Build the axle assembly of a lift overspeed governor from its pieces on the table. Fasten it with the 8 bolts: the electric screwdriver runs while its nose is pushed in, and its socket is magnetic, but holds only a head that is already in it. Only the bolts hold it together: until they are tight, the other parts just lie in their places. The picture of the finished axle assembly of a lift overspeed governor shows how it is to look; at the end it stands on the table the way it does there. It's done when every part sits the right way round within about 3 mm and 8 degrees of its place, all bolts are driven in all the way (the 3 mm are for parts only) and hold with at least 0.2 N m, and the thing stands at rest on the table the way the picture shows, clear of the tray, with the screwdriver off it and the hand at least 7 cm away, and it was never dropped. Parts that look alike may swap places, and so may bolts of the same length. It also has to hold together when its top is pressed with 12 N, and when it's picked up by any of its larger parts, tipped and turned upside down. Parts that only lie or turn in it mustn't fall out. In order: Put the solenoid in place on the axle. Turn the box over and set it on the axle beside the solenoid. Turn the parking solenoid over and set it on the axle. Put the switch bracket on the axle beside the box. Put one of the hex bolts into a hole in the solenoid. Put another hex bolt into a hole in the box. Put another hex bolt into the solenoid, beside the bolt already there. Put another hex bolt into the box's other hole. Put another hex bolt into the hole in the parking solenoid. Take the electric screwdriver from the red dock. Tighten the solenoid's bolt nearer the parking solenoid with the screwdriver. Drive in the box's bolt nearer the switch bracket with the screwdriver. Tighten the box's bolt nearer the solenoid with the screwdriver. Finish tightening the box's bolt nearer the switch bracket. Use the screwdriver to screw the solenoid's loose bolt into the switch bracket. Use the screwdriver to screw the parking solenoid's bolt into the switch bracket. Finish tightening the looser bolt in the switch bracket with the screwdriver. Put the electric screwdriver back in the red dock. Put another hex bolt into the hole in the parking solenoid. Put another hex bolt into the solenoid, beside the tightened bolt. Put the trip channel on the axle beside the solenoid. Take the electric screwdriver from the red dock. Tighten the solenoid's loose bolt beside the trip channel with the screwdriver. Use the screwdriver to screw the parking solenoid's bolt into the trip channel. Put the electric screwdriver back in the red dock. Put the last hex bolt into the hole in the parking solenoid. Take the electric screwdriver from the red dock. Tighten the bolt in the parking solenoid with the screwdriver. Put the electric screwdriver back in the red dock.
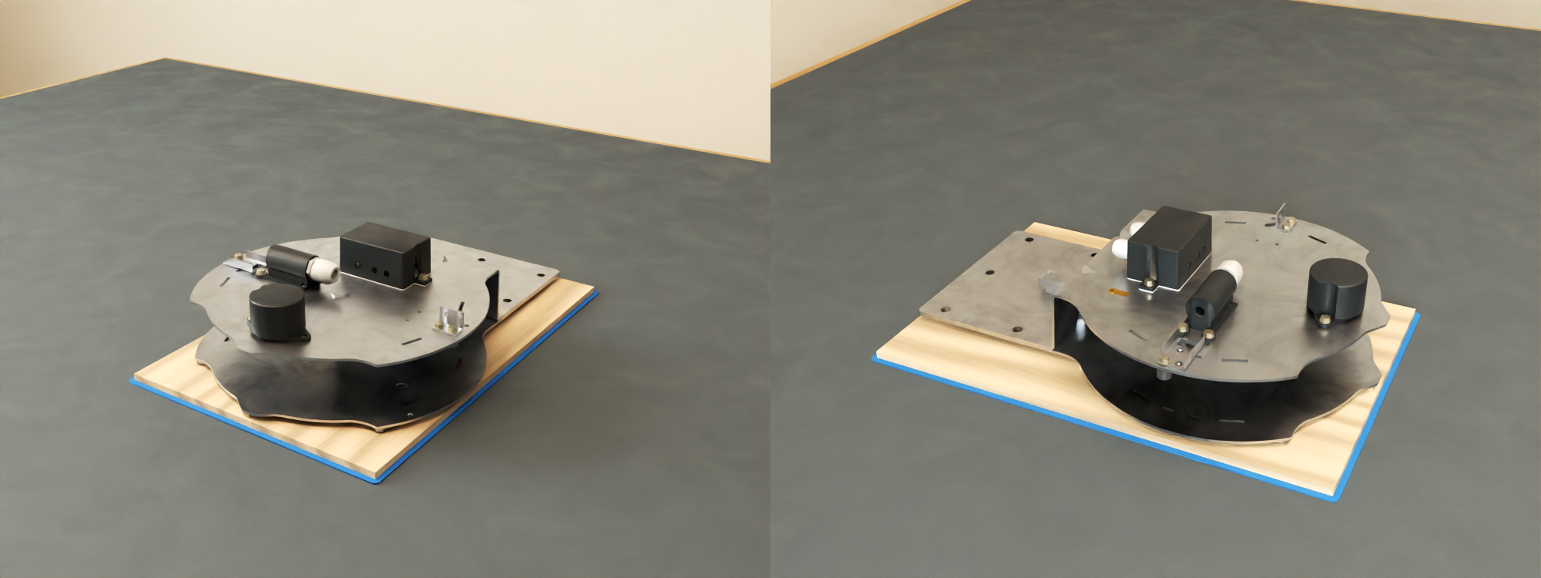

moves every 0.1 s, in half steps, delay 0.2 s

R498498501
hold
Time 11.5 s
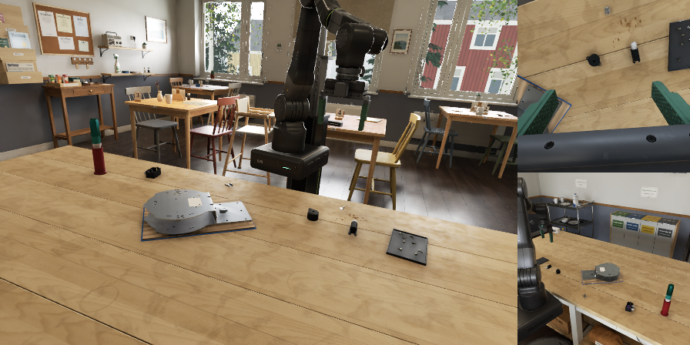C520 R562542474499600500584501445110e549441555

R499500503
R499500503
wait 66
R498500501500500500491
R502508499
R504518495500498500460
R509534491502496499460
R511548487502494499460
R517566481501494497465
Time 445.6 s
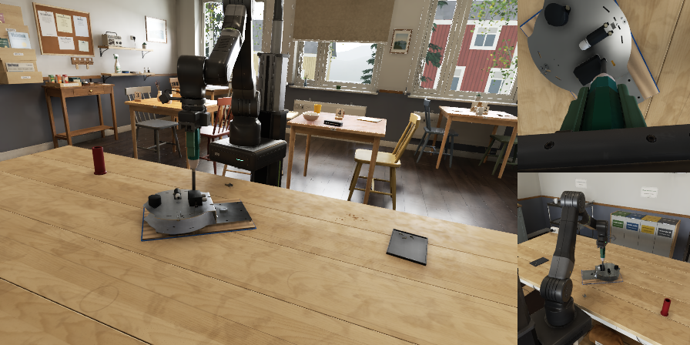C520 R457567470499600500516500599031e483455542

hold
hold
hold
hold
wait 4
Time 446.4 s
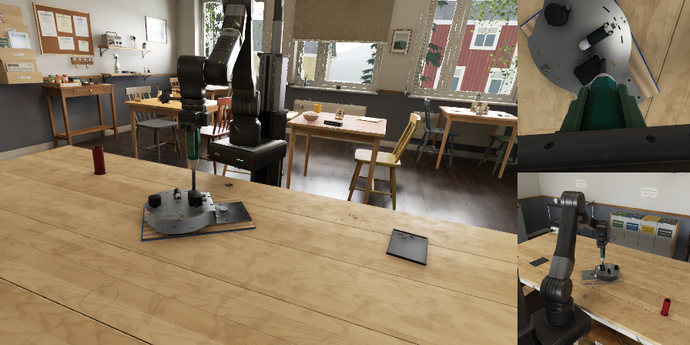C520 R457567470499600500516500599031e483455542

hold
hold
hold
hold
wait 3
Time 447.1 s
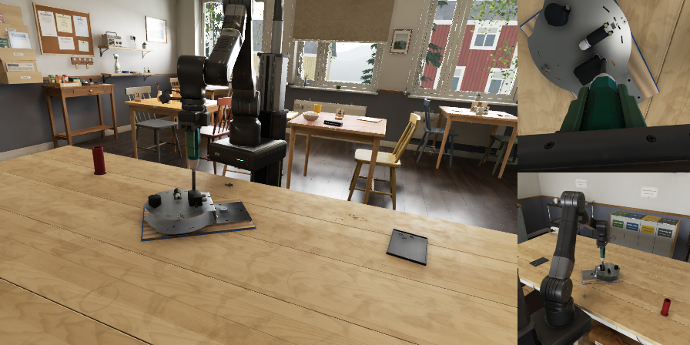C520 R457567470499600500516500599031e483455542

hold
hold
hold
hold
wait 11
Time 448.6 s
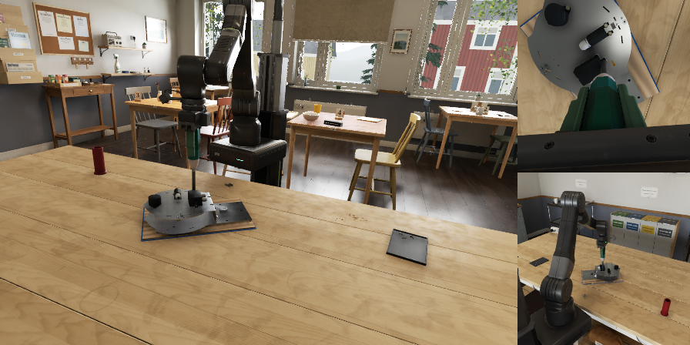C520 R457567470499600500516500599031e483455542

hold
hold
hold
hold
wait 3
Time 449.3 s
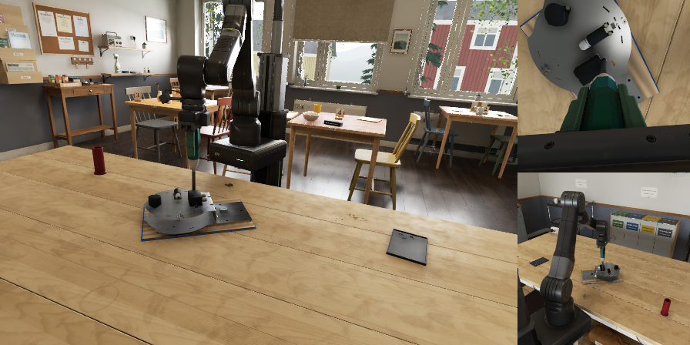C520 R457567470499600500516500599031e483455542

hold
hold
hold
hold
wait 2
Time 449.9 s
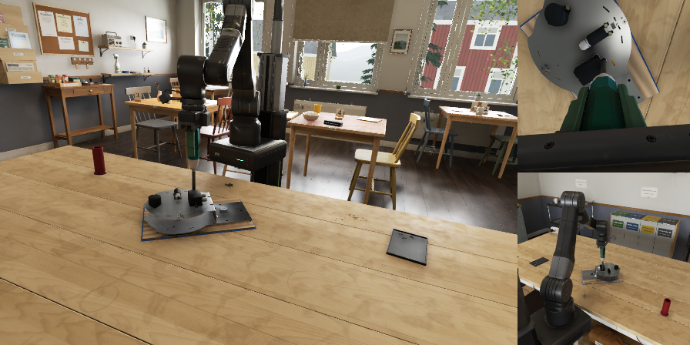C520 R457567470499600500516500599031e483455542

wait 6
R499500503
hold
R499498503
R499496503
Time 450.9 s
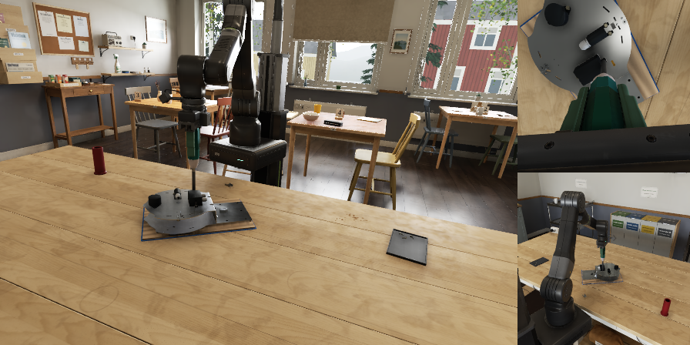C520 R457567470499600501516500599031e483455542

R499492503
R500488504
R500480504
R500476504
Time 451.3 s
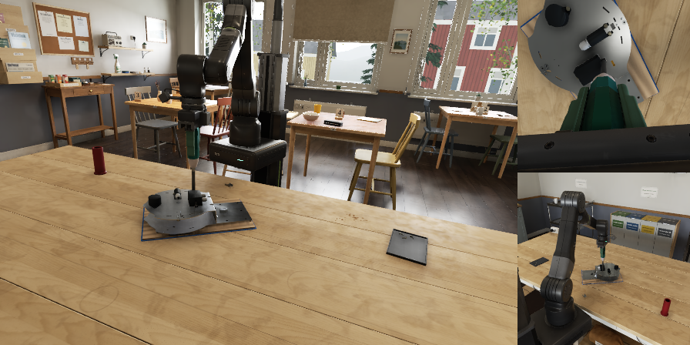C520 R457566470499600501516499599031e483455542

R502472504
R504472503
R505478502
R505486502
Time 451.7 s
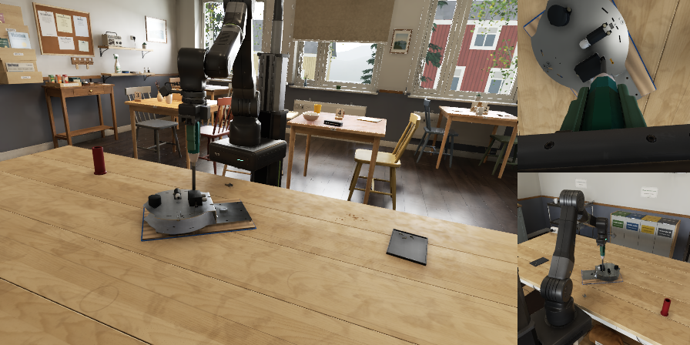C520 R457561471499600501516499599031e483454545

R503492501
hold
hold
hold
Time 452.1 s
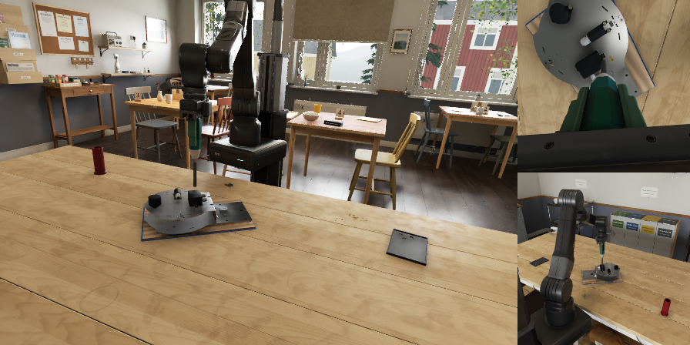C520 R458559470499600501516499599031e484453546

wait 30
R500498504
R503502505
R506506506
R507514508
R507520508
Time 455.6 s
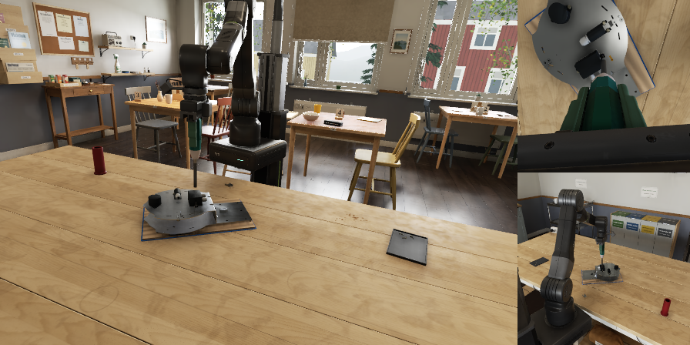C520 R458560471499600501516500599031e484453546

R503522505
R501518502
R498512501
R498506501
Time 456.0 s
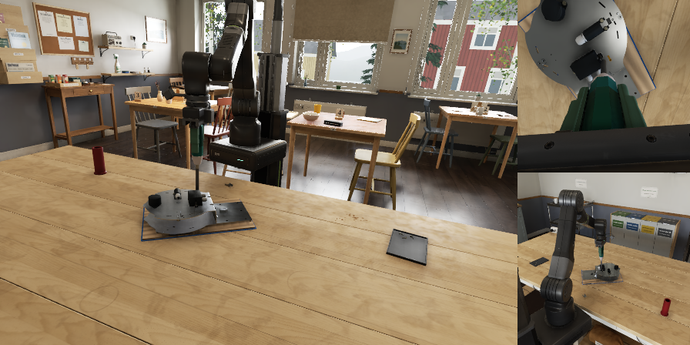C520 R459565471499600501516499599031e484454544

R499502503
R499498503
R496498502
hold
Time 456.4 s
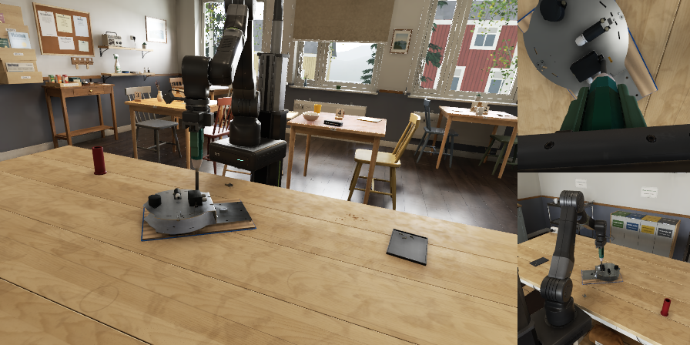C520 R459567471499600501516499599031e484455543

R496496502
R496496502
hold
R498496501
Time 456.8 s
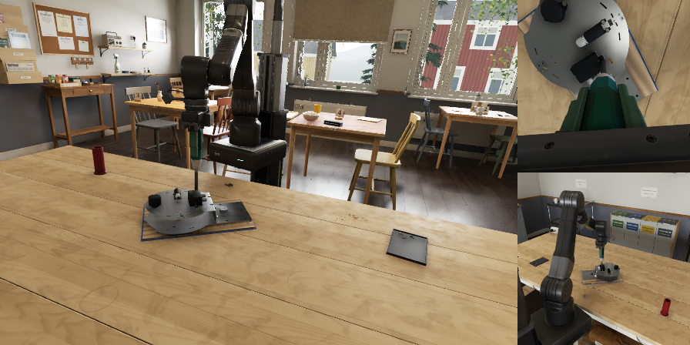C520 R458567471499600501516499599031e484455543

hold
hold
hold
hold
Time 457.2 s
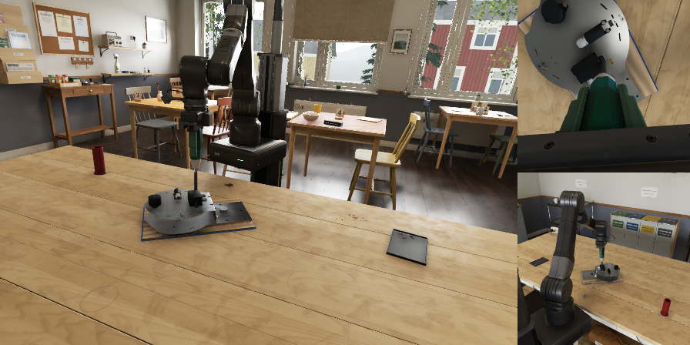C520 R458567471499600501516499599031e483455543

hold
hold
hold
hold
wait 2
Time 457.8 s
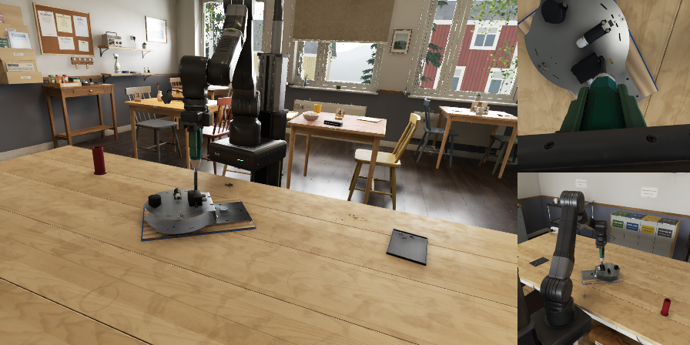C520 R458567471499600501516499599031e483455543

hold
hold
hold
hold
hold
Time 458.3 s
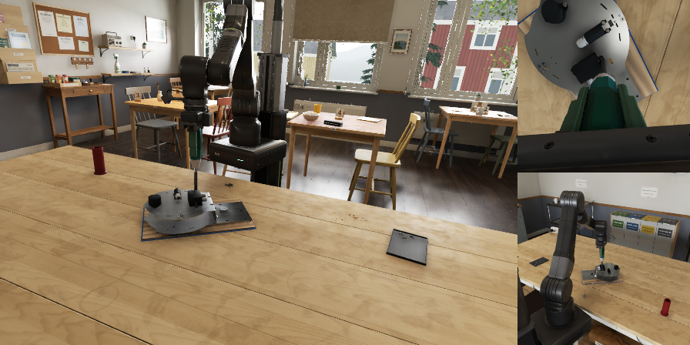C520 R458567471499600501516499599031e483455543

hold
hold
hold
hold
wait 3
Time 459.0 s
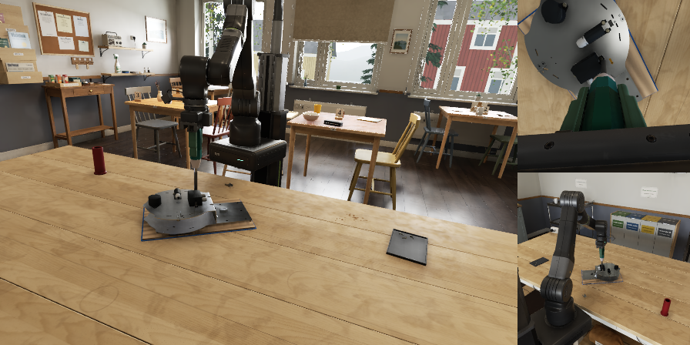C520 R458567471499600501516499599031e483455543

hold
hold
hold
hold
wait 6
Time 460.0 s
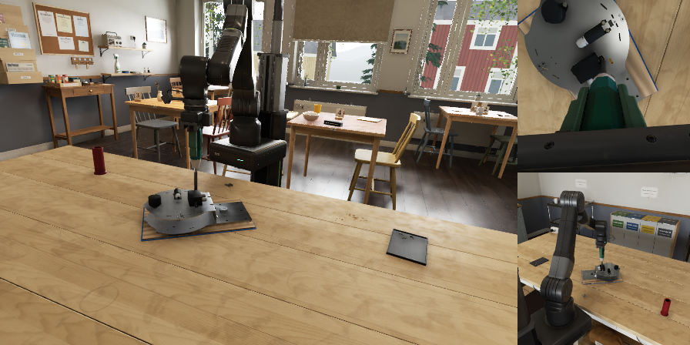C520 R458567471499600501516499599031e483455543

hold
hold
hold
hold
R500492504
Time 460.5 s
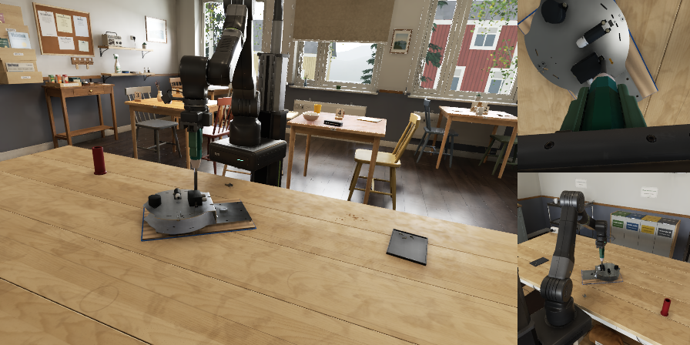C520 R458567471499600501516499599031e483455543

R502486504
R502478504
R501472502
R502468495
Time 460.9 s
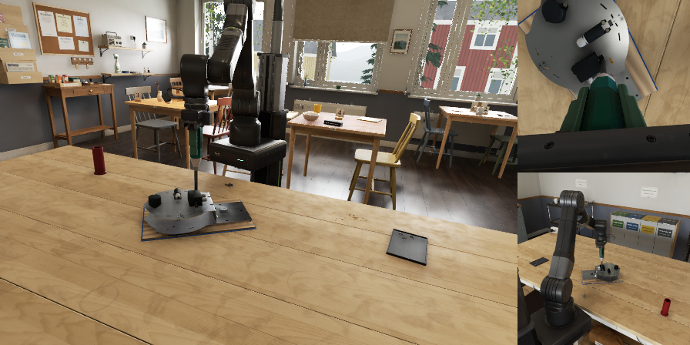C520 R458565471499600501516499599031e483455543

R505470484
R509478463
R512484448
R514492442
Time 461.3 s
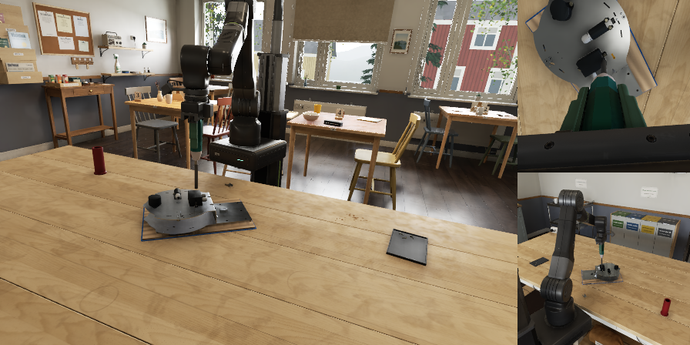C520 R459560468499600501516499599031e484454545

R513496449
R510500465
R505500479
hold
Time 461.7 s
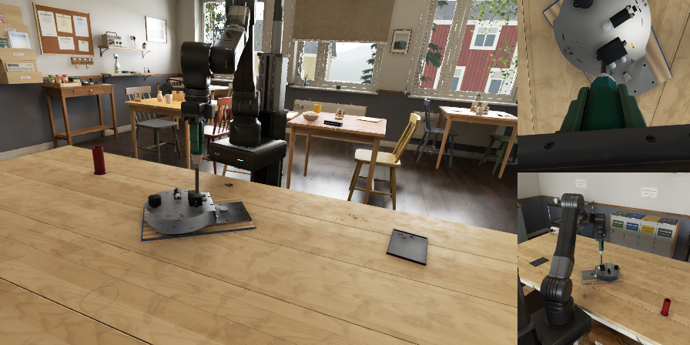C520 R462559456499600501516499599031e485459537

hold
R499496503
hold
hold
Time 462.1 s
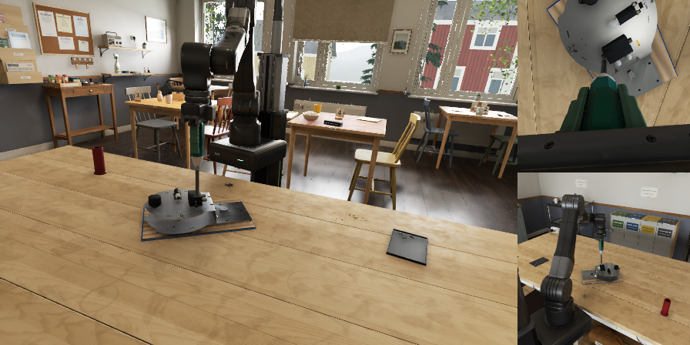C520 R462559454499600501516499599031e485461535

hold
hold
hold
hold
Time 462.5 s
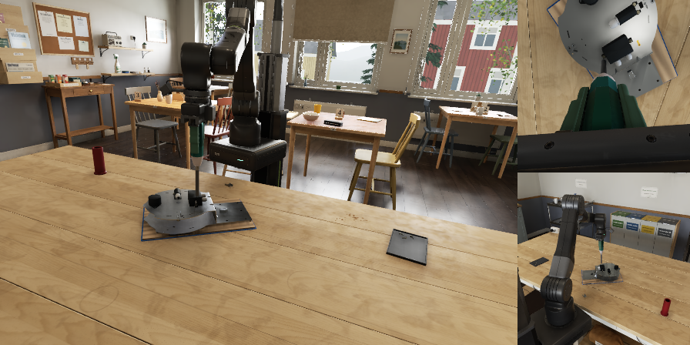C520 R462559454499600501516499599031e485461535

hold
hold
hold
hold
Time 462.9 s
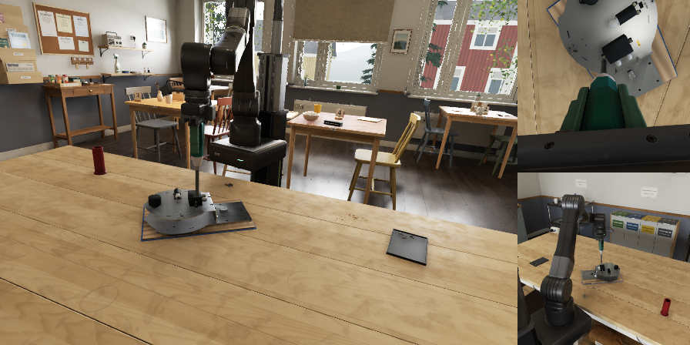C520 R462559454499600501516499599031e485461535

hold
hold
hold
hold
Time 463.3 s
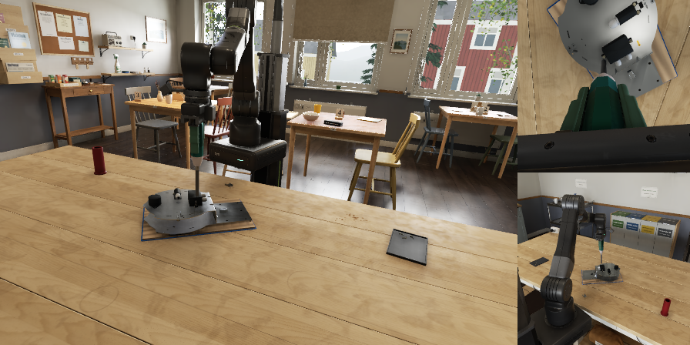C520 R462559454499600501516499599031e485461535

hold
hold
hold
hold
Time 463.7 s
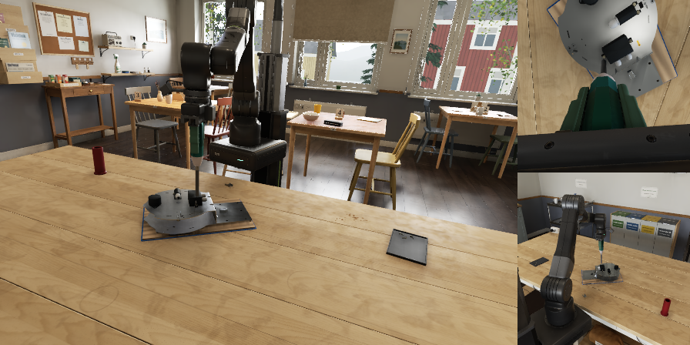C520 R462559454499600501516499599031e485461535

hold
hold
hold
hold
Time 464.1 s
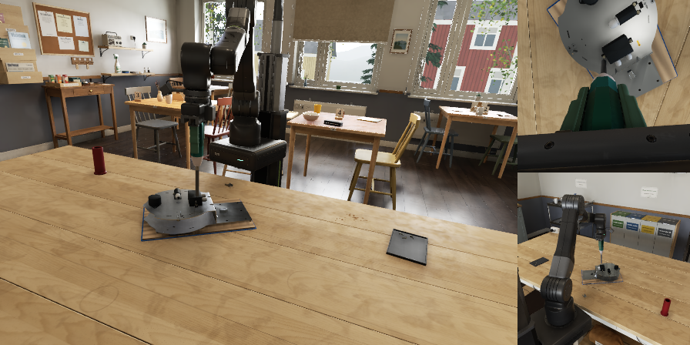C520 R462559454499600501516499599031e485461535

hold
hold
hold
hold
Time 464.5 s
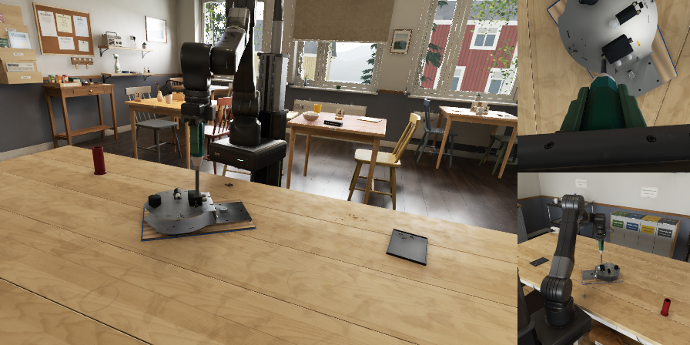C520 R462559454499600501516499599031e485461535

hold
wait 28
R499500503
R498508501
R496516502
